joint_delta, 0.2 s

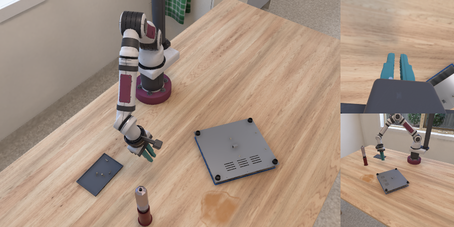R joints 59 41 101 5 56 85, 249 -296 64, 15 25 -96, -13 96 23, 9. Camera 638 -694 986, -39 50 -77, 78 62 1

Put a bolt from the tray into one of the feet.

R531501497400475613501
